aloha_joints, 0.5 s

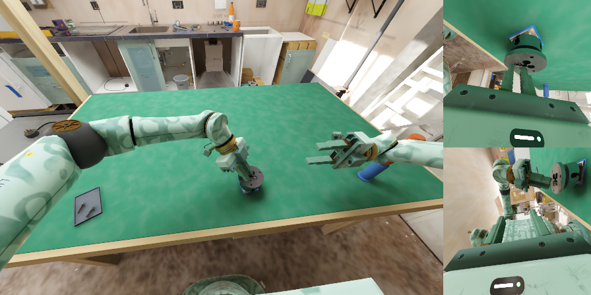R joints 116 77 -140 94 -18 94 115, 417 -301 200, -1 100 1, 0 1 -100, 52. L joints 93 5 -100 77 -79 67 93, 437 -125 88, -35 -51 -79, 79 -61 4, 15. Torso joints 249. Base. Camera 183 -9 521, 67 -7 -74, -11 -99 0
[1.628, 0.090, -1.741, 1.348, -1.383, 1.168, 1.618, 0.13, 2.020, 1.338, -2.439, 1.636, -0.310, 1.642, 2.003, 0.47, 0.249, 0.000, 0.000, 0.000]

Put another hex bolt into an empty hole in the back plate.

[1.741, 0.216, -1.797, 1.523, -1.414, 1.204, 1.884, 0.20, 2.021, 1.338, -2.440, 1.636, -0.311, 1.641, 2.006, 0.47, 0.249, 0.000, 0.000, 0.000]
